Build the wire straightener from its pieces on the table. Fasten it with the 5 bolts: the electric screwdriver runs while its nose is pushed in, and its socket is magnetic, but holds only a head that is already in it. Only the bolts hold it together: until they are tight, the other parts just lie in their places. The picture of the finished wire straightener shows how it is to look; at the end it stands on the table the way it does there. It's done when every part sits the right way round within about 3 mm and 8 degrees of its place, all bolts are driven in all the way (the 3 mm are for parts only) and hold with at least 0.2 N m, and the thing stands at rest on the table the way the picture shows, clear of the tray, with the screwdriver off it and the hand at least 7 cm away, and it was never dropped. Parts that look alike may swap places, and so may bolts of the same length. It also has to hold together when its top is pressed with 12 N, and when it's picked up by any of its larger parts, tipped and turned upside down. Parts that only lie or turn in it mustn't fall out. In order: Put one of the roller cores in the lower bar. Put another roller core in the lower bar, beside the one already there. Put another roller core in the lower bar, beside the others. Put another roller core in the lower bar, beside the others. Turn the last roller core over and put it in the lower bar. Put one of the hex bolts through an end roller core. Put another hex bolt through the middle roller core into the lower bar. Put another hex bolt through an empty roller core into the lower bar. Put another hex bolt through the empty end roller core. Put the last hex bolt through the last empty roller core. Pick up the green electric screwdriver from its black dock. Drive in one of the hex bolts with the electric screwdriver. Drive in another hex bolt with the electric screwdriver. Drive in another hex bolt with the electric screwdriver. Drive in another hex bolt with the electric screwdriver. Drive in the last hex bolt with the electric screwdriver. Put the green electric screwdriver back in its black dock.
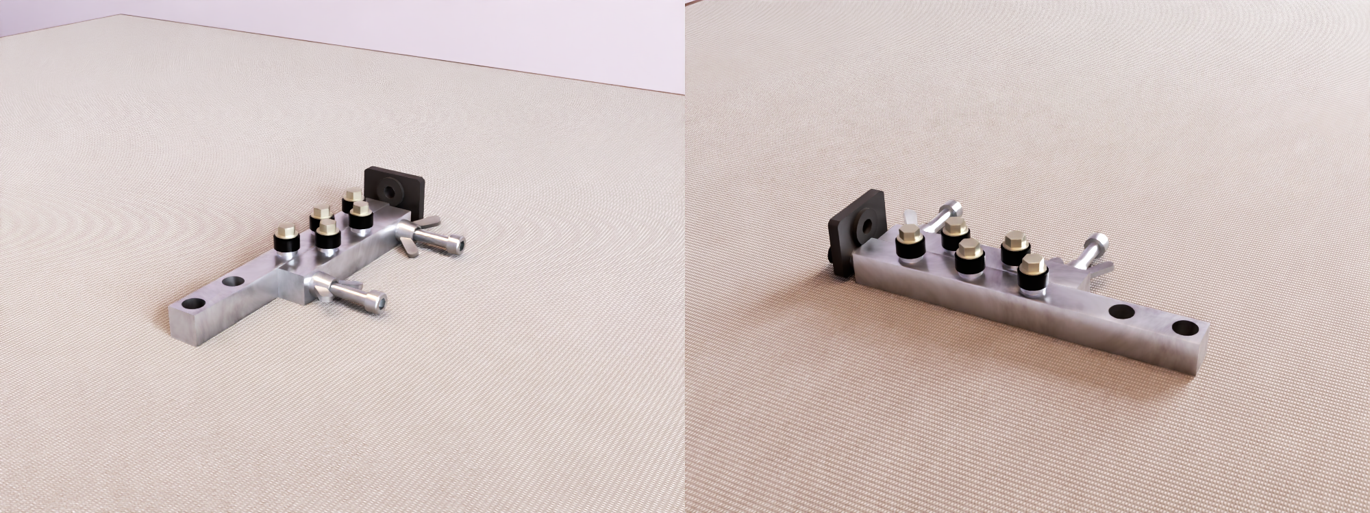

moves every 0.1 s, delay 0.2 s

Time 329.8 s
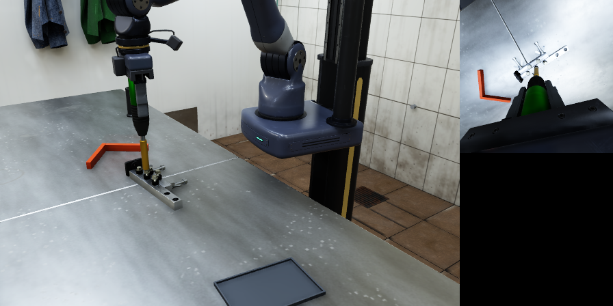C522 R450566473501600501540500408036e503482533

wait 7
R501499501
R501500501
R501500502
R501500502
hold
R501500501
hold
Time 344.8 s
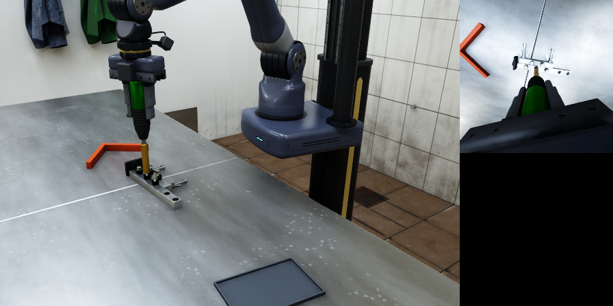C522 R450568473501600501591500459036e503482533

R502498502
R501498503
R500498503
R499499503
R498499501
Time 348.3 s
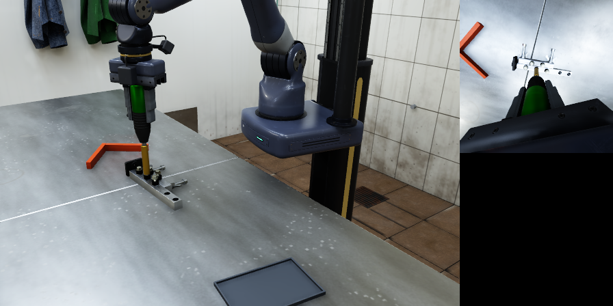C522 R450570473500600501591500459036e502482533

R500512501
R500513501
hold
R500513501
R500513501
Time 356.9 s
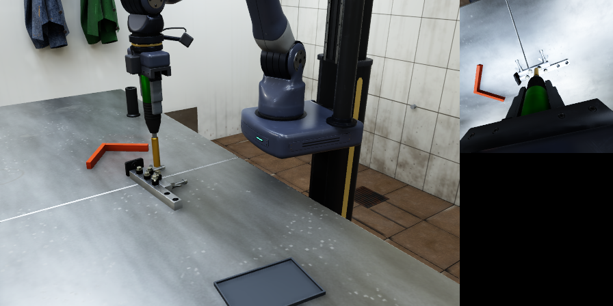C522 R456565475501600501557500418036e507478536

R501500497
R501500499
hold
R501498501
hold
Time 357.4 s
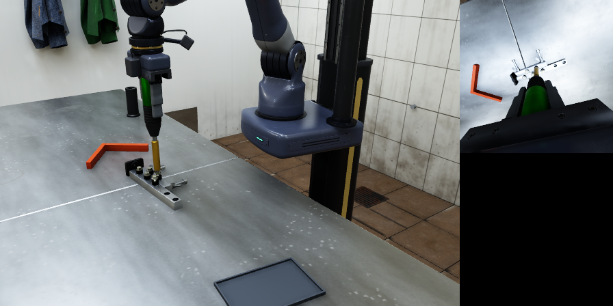C522 R457566472501600501557500418036e506479534

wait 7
R500499501
hold
R500499502
R501499502
R501500501
hold
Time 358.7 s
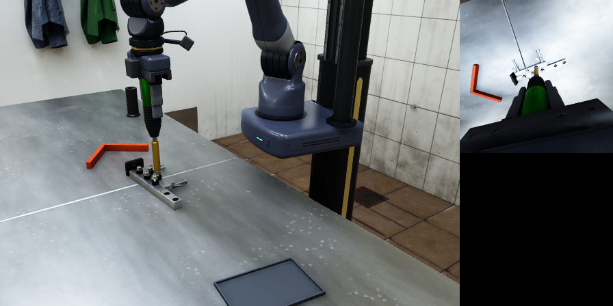C522 R456567472501600501557500418036e506480534

R500499501
R500499502
R500500502
hold
R501499501
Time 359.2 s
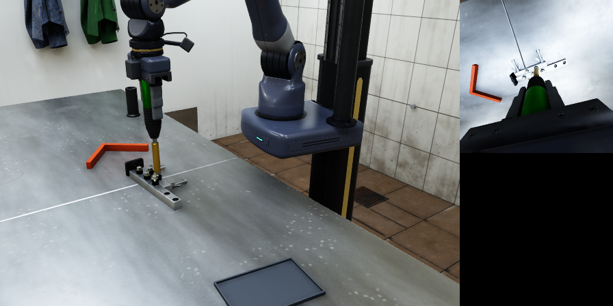C522 R456567472501600501557500418036e506480534

R501499501
R500499502
R500499502
R500499501
R500499501
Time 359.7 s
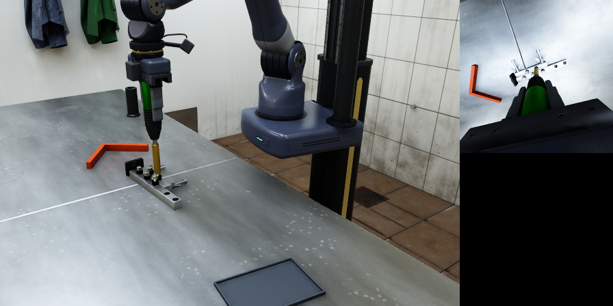C522 R456568473501600501557500418036e506480534

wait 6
R501499501
R502498500
R503498501
R502498502
R500499503
R499499503
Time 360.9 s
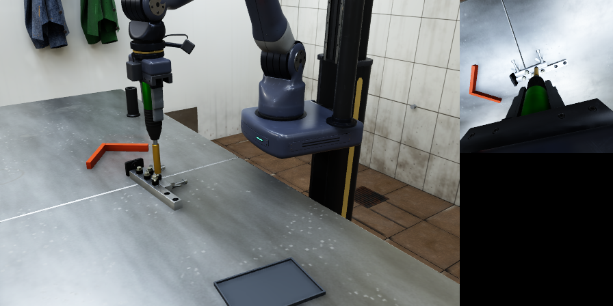C522 R457568472500600501557501418036e506480534

R499499502
R499499501
R499499500
R501499499
hold
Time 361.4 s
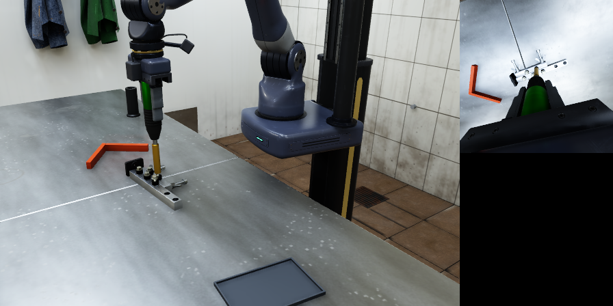C522 R456568473501600500557500418036e506480534

R502499501
R502500502
R502500503
R501500502
R500501501
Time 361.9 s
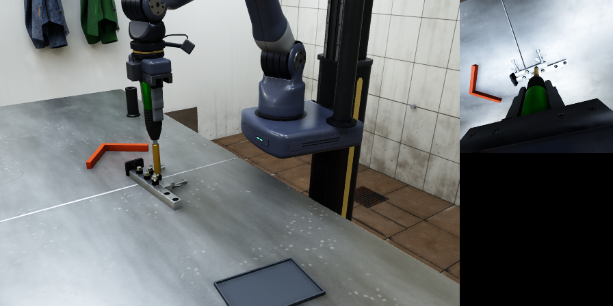C522 R457568472500600501557501418036e506480534

R499502501
R500503501
R500504501
R500504501
R500504501
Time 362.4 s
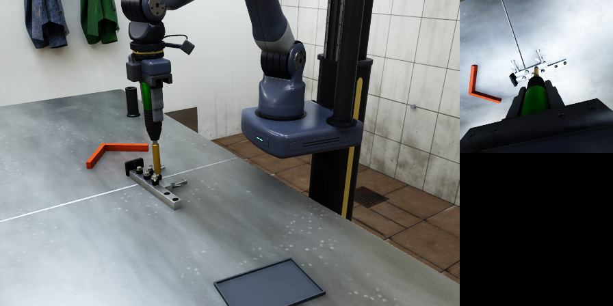C522 R457569473500600501557500418036e506480534

hold
R501503501
hold
hold
R500503501
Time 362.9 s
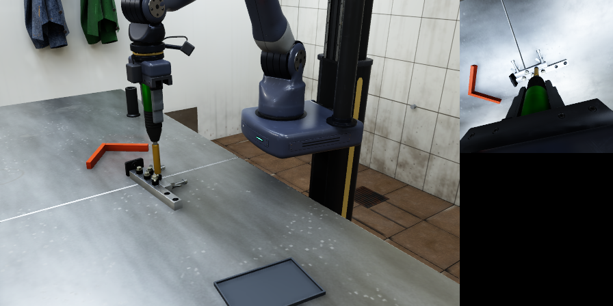C522 R457569473500600501557500418036e506480534

hold
hold
hold
hold
R501503501
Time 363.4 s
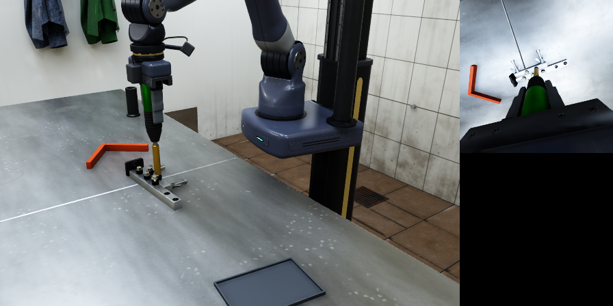C522 R457569473500600501557500418036e506480534

R501505501
R500506501
R500508501
R500509501
R500510501
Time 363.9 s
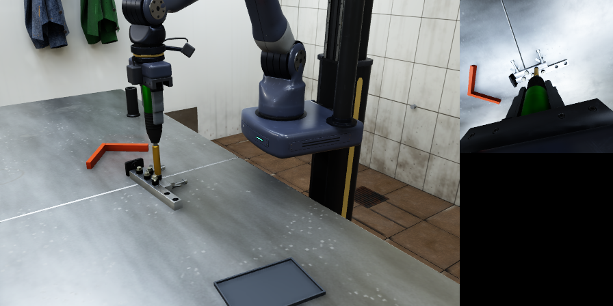C522 R457570473500600501557500418036e506480534

R500511501500500500500
R500512501
R500513501
hold
R500513501
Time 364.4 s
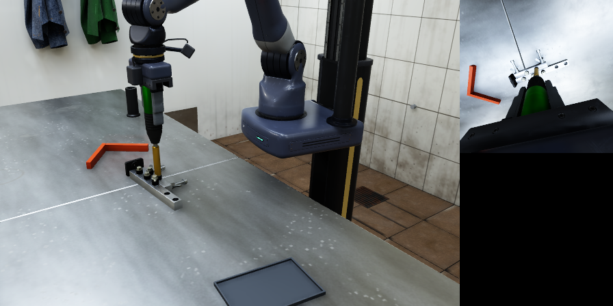C522 R457570473500600500558500418036e506480533

R500513501
R500513501
R500514501
R500513500
hold
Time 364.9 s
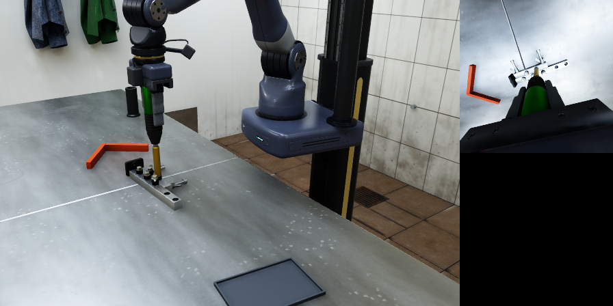C522 R457571473500600500558500419036e506480533

hold
hold
hold
hold
hold
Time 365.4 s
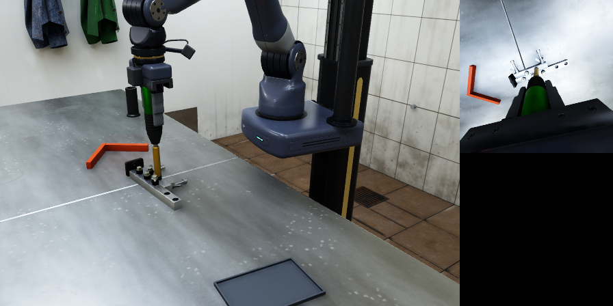C522 R457571473500600501558501418036e506480533

hold
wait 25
R500507501
R500498501
R500488501
R500481501
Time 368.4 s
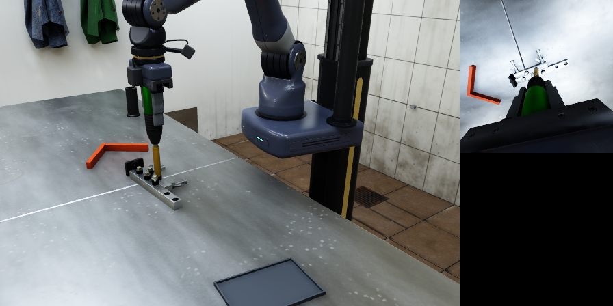C522 R457571473500600501558501418036e506480533

R500481501
R501488502
hold
hold
R500499501
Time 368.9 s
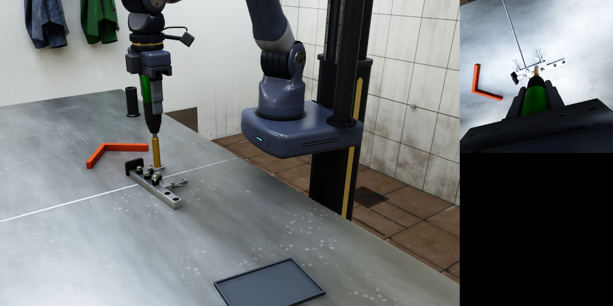C522 R457564473500600501557500418036e507479535

hold
R500499501500501500500
R500499498500510500500
R500499495499521500500
R500499494499524500500
R500499496500520500500
R500499498500512500500
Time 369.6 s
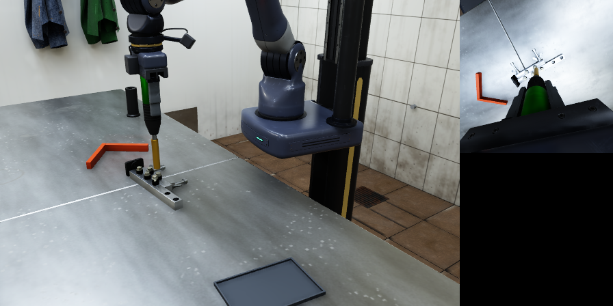C522 R456565471500600500540500408036e507480534

R500499500
hold
hold
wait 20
R500498499
R500498497
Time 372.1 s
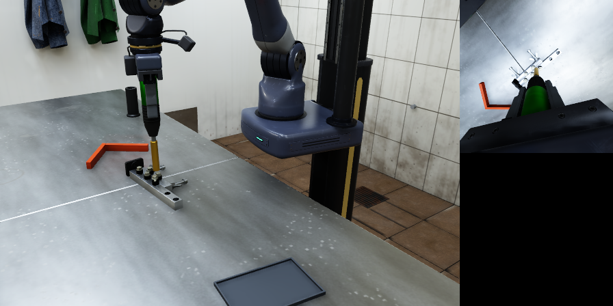C522 R456565470501600500526500404036e506480533

R500499495
R499500494
R499500495
R500499496
R500499498
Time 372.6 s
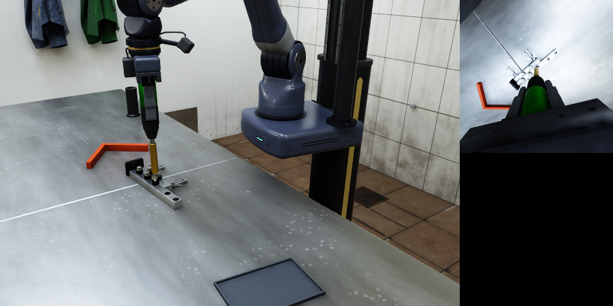C522 R456566467501600500526500404036e505482531

hold
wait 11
R501499501
hold
R501500501
hold
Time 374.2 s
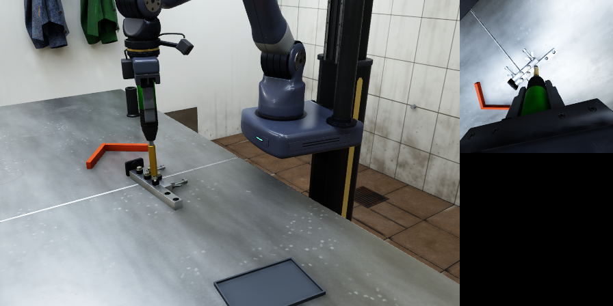C522 R456566466501600500526500404036e505483530

R501499502
R501499502
hold
R501499501
R501499501
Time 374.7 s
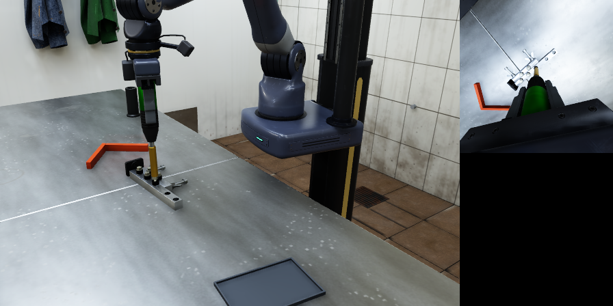C522 R456567466501600500526500404036e505483530

hold
R500499502
R500499502
R501499501
R501499501
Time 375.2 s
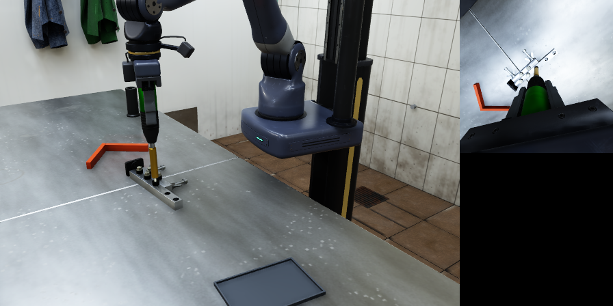C522 R456568466501600500526500404036e505483530

R501499501
R501499502
hold
hold
hold
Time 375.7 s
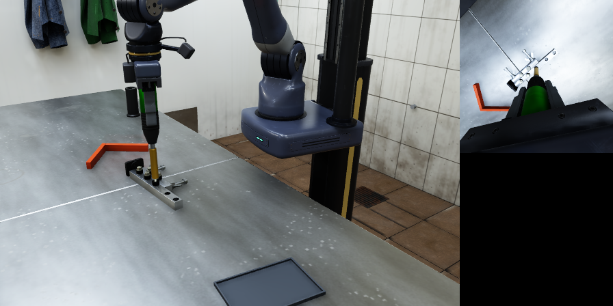C522 R456568466500600500526500404036e505483530

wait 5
R501499502
R501499503
R500499504
R499499503
R498500501
R498500500
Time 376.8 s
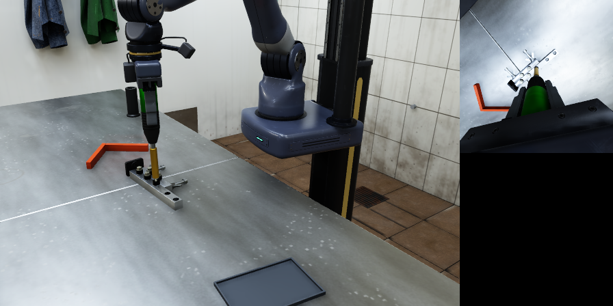C522 R456568466501600500526500404036e505482530

R499500499
R501499499
R502499500
R502500501
R502500502
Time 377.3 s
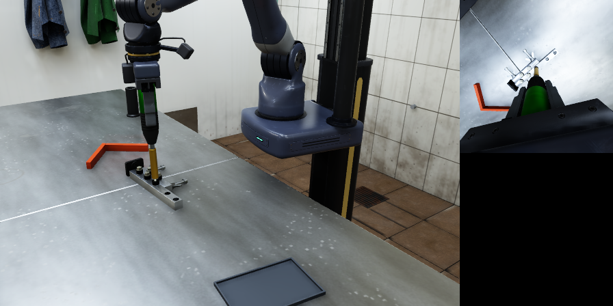C522 R456568466501600501526501404036e504483529

R501500503
R500500502
R500501501
R500502500
R500504501
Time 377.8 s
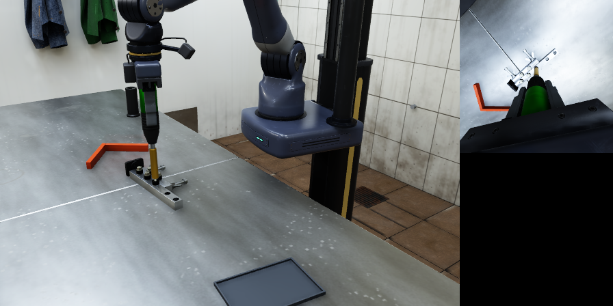C522 R456568466500600500526500404036e505482530

R500505501
R500504501
hold
R501503501
hold
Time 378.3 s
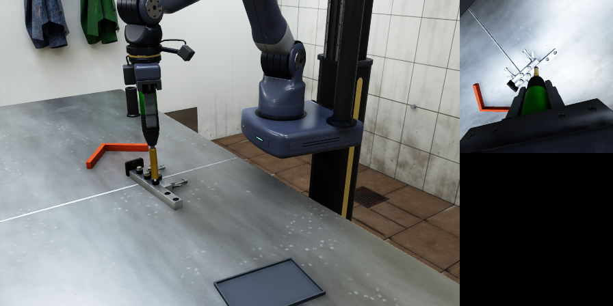C522 R456569466500600500526500404036e504483530

R500503501
R500503501500501500500
hold
hold
hold
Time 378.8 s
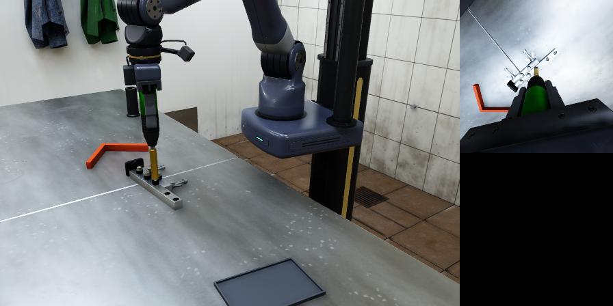C522 R456570466500600500526500403036e504483530

hold
hold
R500504501
R500506501
R500507501
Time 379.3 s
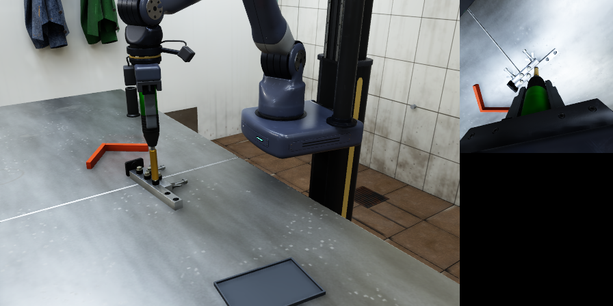C522 R456570466500600500525500403036e505483530

R500507501
R500509501
R500510501
R500511501
R500512501
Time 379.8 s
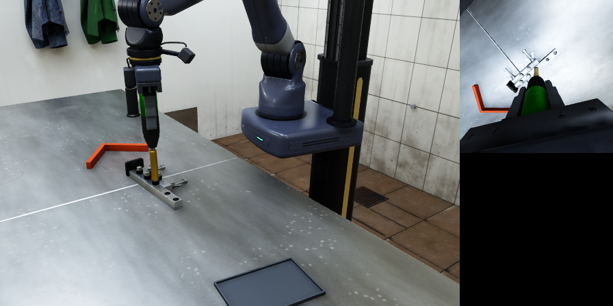C522 R456570466500600500525500403036e504483529

R500512501
R500513501
hold
hold
R500513501
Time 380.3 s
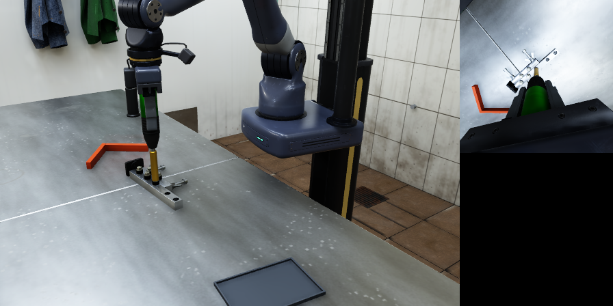C522 R456571466500600500525500403036e504483529

R500512501
hold
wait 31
R500508501
R499500501
R499490501
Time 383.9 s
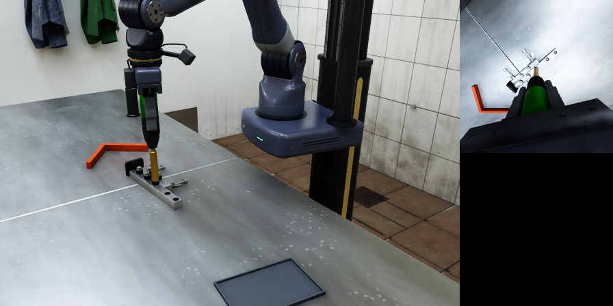C522 R456571466500600500525500403036e504483529

R499480501
R500477501
R500484501
hold
R500498501
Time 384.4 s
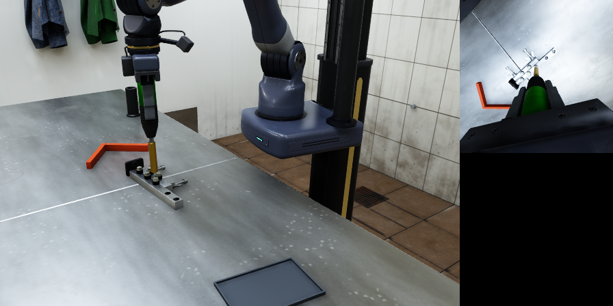C522 R456564466500600500525500403036e505482531

hold
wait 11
R500494503
R499487505
R497480513
R494475526500499500500
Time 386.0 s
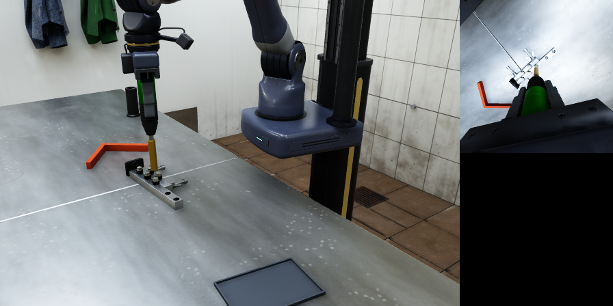C522 R456563467500600501526500403036e505482531

R490474537
R488477544
R487482547
R487485549500499500500
R486487550
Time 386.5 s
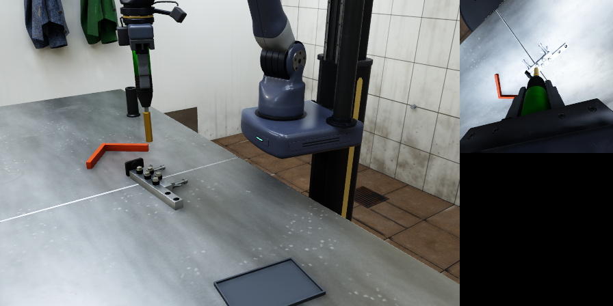C522 R451551483500600500526500404036e508476541

R485489551
R485490550500499500500
R486491550
R486492549501499500500
R487494550
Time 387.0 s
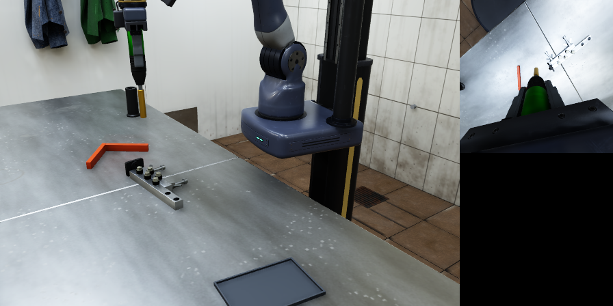C522 R443546510501600499528499404036e511470555

R486495551500499501500
R486496550500499501500
R486496550
R486496549501499500500
R485496550
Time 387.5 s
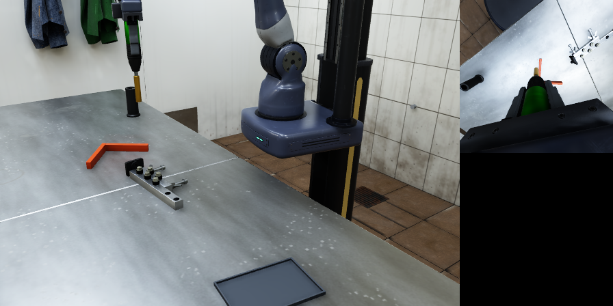C522 R435544537500600499530499405036e513468564

R486497550500499500500
R486499551500499500500
R486500550
R486500549501499500500
R487499549
